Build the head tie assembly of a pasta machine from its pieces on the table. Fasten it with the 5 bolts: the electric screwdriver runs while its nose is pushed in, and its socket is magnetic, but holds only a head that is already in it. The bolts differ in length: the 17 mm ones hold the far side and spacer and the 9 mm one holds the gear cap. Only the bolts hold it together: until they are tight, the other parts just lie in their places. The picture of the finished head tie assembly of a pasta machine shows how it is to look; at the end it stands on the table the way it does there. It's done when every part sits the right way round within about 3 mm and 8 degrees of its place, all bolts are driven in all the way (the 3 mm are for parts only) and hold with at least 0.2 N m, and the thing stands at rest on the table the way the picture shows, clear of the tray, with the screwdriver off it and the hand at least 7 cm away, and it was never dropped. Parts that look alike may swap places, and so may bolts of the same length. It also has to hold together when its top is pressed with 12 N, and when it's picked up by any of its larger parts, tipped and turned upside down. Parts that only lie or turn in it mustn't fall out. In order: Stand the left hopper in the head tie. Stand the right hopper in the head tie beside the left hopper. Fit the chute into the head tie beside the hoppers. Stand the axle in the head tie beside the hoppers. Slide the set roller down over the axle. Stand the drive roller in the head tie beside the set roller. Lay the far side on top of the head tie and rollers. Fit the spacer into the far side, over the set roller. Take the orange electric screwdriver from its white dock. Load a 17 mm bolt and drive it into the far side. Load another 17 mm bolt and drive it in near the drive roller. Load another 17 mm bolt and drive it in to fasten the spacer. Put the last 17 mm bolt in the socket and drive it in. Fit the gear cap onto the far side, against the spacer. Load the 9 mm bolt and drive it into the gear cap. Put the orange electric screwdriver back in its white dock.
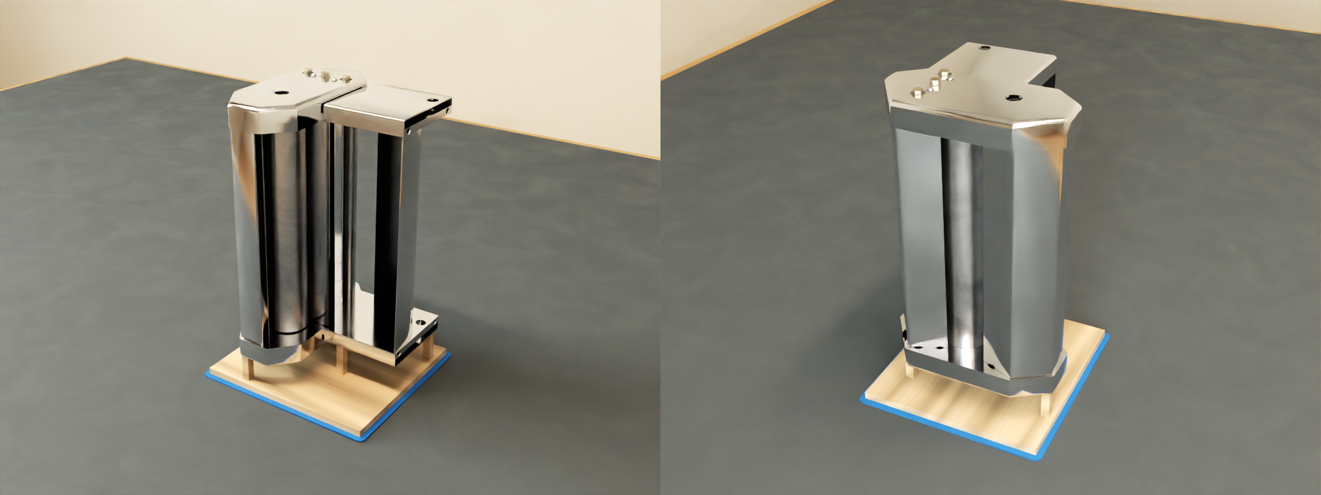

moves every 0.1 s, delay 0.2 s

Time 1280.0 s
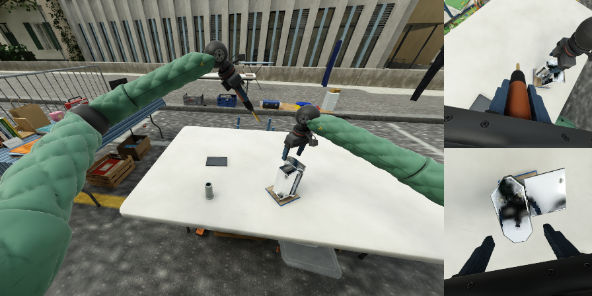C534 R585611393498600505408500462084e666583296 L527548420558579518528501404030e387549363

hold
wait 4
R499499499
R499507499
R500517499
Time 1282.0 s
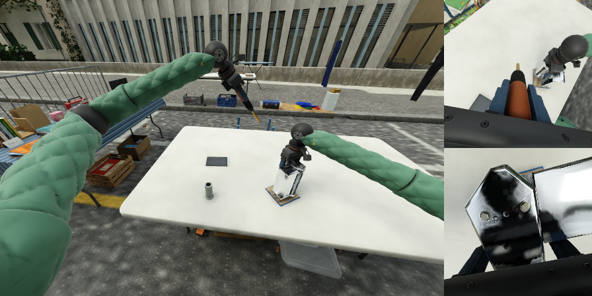C534 R585630393498600506408500462084e666590293 L527548420558579518528501404030e387549363

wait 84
R499498499500500500491
R498494499
R497490499500500500484
R497490498
R498491498
R499492498
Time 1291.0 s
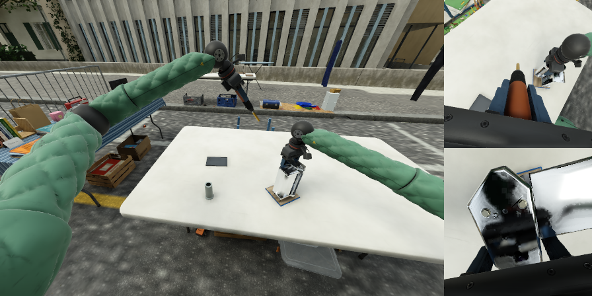C534 R585627393498600505408500462068e666589294 L527548420558579518528501404030e387549363

R498493499
hold
hold
hold
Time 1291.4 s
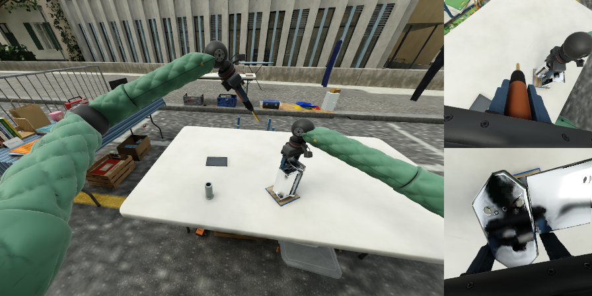C534 R585625393498600505408500462068e666588294 L527548420558579518528501404030e387549363

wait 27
R498498499
hold
hold
hold
hold
hold
hold
hold
hold
hold
hold
hold
hold
hold
R498499498
hold
R499498499
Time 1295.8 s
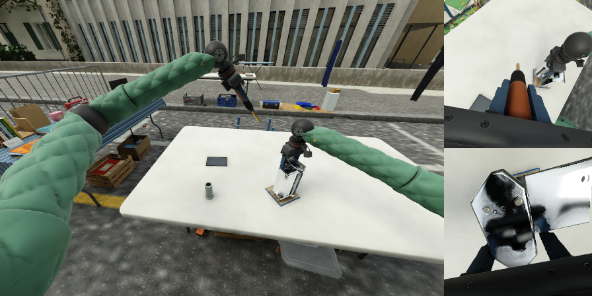C534 R584625393498600505408500462068e666588294 L527548420558579518528501404030e387549363

hold
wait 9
R498498499
hold
R498498499
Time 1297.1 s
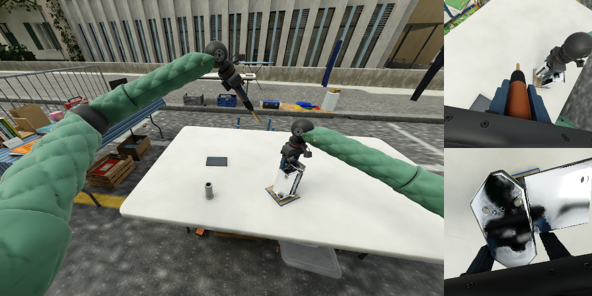C534 R584625393498600505408500462068e666588294 L527548420558579518528501404030e387549363

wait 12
R498498498
hold
hold
hold
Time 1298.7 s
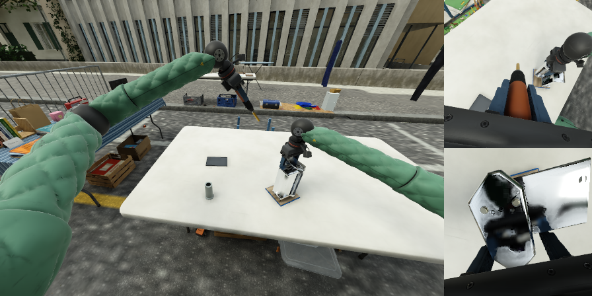C534 R584625393498600505408500462068e666588295 L527548420558579518528501404030e387549363

hold
hold
hold
hold
hold
hold
hold
hold
hold
hold
R498498499
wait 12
R499498499
R501498499
R501498500
hold
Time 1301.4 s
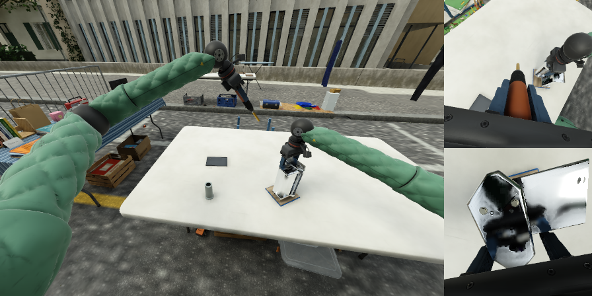C534 R584625393498600505408500462068e666588295 L527548420558579518528501404030e386549363

hold
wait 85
R499497499
R499490499
R499481499
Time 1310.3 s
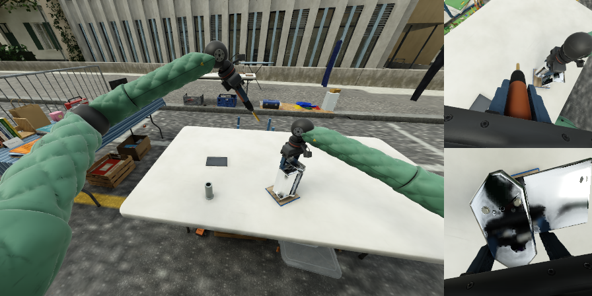C534 R584625393498600505408500462068e666588294 L527548420558579518528501404030e387549363

R499477499500499499500
R499477499
R499476499
R500476498
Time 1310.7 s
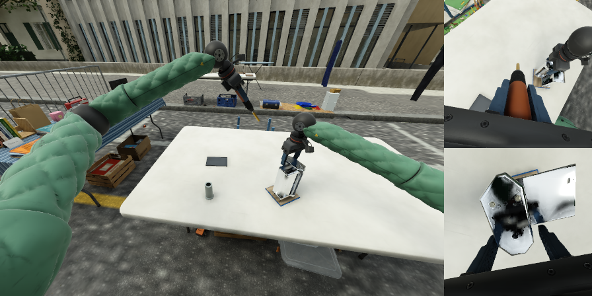C534 R584618393498600505408500461068e666586295 L527548420558579518528501404030e387549363

R503481493
R506486488500500500482
R506492488
R504495491500500500462
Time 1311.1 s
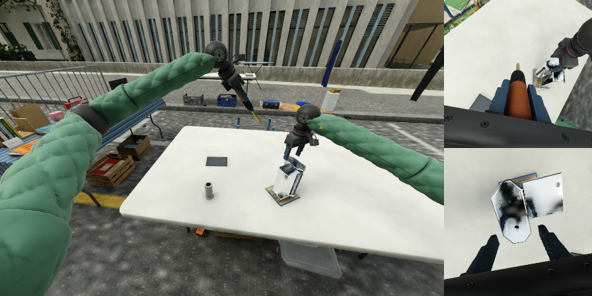C534 R585609391498600505408501461068e667582296 L527548420558579518528501404030e387549362

R502498493
R502499494500500500478
R502499493
R501499493500500500495
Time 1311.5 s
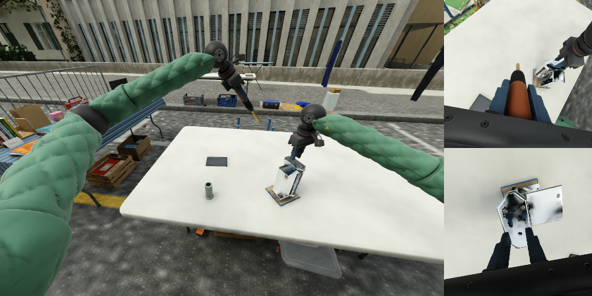C534 R587608388498600505408500461016e669581293 L527548420558579518528501404030e387549363

R501502493
R501505494
R500509496
R499510497
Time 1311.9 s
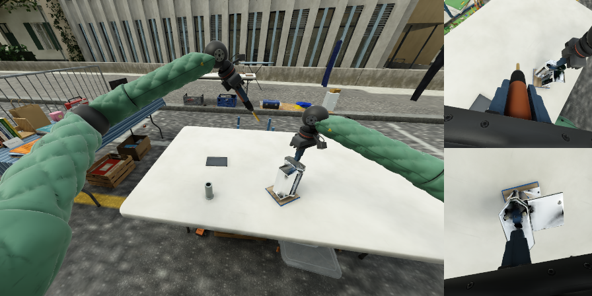C534 R588609385498600505408500461000e671581290 L527548420558579518528501404030e387549363

R499506498
hold
hold
hold
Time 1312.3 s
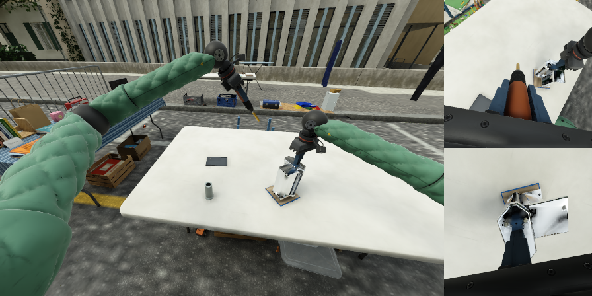C534 R589613384498600505408500461000e671583288 L527548420558579518528501404030e387549363

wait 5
R499499499
R499500499
R499501499
R499501499
hold
hold
hold
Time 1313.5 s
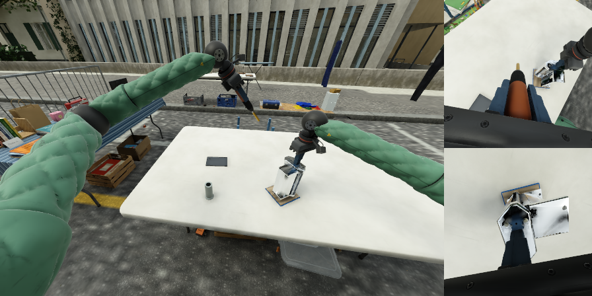C534 R589614385498600505408500461000e671583289 L527548420558579518528501404030e387549363

R499500499
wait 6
Re496507505
hold
hold
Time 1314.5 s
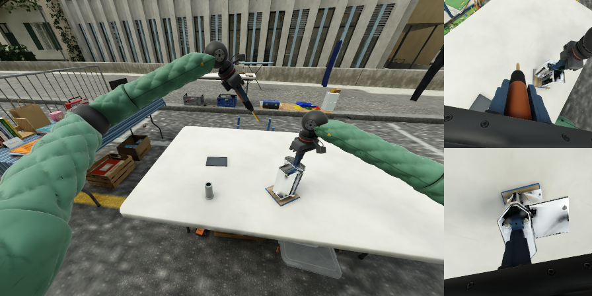C534 R589613384498600505408500461000e671583289 L527548420558579518528501404030e387549363

hold
hold
hold
hold
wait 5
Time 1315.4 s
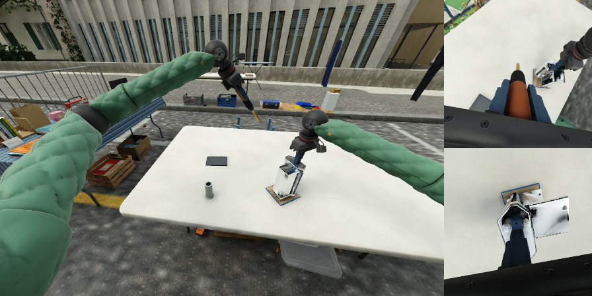C534 R589613385498600505408500461000e671583289 L527547420558579518528501404030e387548363

hold
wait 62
R499503499
R499506499
R499508499
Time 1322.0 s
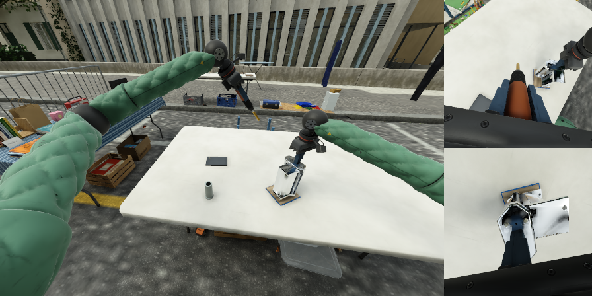C534 R589613385498600505408500461000e671583289 L527547420558579518528501404030e387548363

R499509499
R499510499
hold
R499511499
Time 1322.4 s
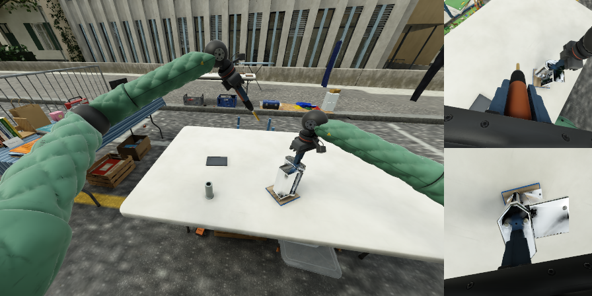C534 R589613385498600506408501461000e671583289 L527547420559579518528501404030e387549364

hold
hold
hold
R499510499
hold
hold
hold
hold
hold
L499498499
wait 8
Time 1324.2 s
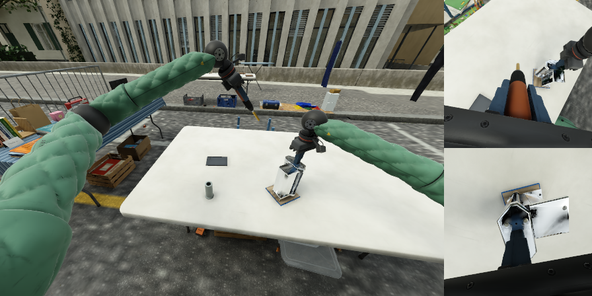C534 R589613385498600505408501461000e671583290 L527547421558579518528501404030e387549364

hold
hold
hold
hold
hold
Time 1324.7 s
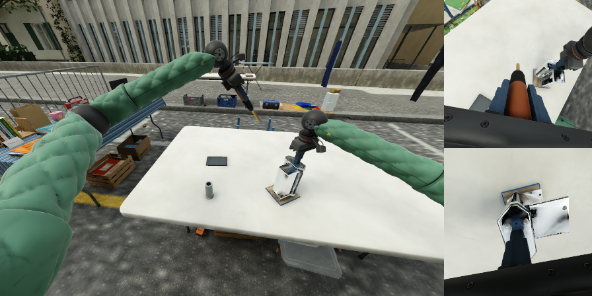C534 R589613385498600505408501461000e671583290 L527547421558579518528501404030e387549364

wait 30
R499508499
R499507499
R499505499
R499504499
hold
hold
hold
hold
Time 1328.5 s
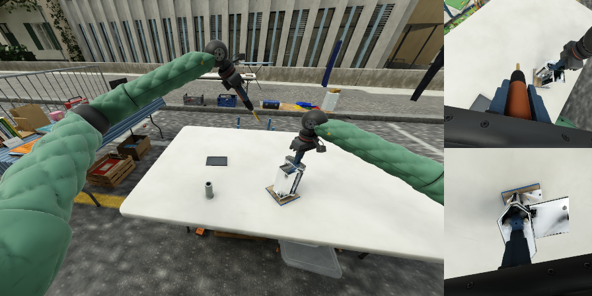C534 R589613385498600505408500461000e671583289 L527547420558579518528501404030e387548363

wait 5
R499503499
R499502499
R499501499
hold
hold
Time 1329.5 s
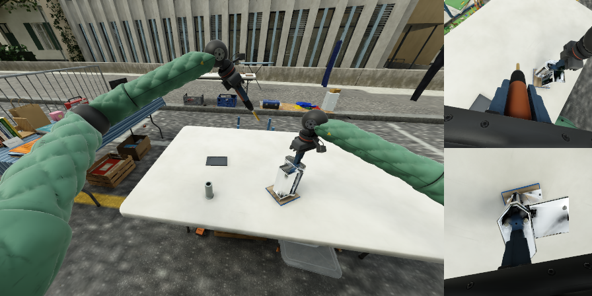C534 R589613385498600505408500461000e671583289 L527547420558579518528501404030e387548363

R499500499
hold
hold
hold
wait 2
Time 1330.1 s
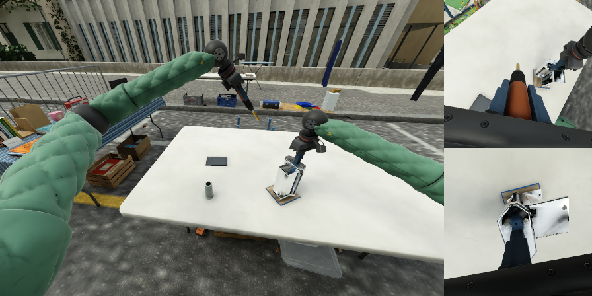C534 R589613385498600505408500461000e671583289 L527547420558579518528501404030e387548363

hold
hold
hold
hold
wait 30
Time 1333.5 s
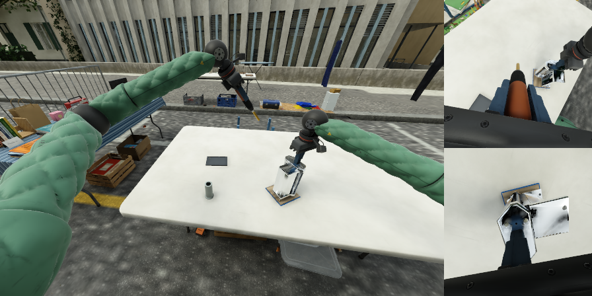C534 R589613385498600505408500461000e671583289 L527547420558579518528501404030e387548363

hold
hold
hold
hold
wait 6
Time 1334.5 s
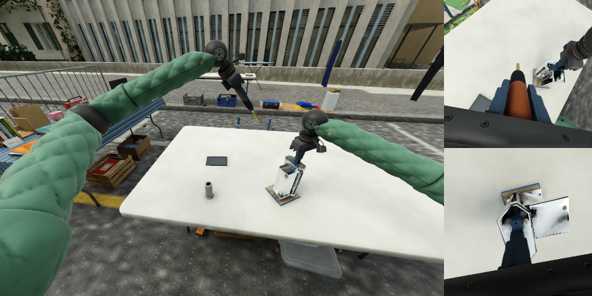C534 R589613385498600505408500461000e671583289 L527547420558579518528501404030e387548363

hold
hold
hold
hold
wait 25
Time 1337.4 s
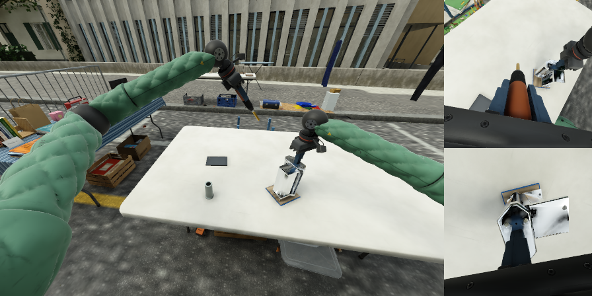C534 R589613385498600505408500461000e671583289 L527547420558579518528501404030e387548363

hold
hold
R500499500
R502497501501500499500
R506494503501500498500
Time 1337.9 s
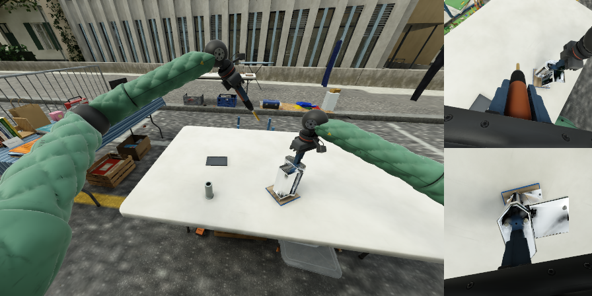C534 R589613385498600505408500461000e671583289 L527547420558579518528501404030e387548363

R511494505501500498500
R514496505501500497500
R512499504501500497500
R507501503501500498500
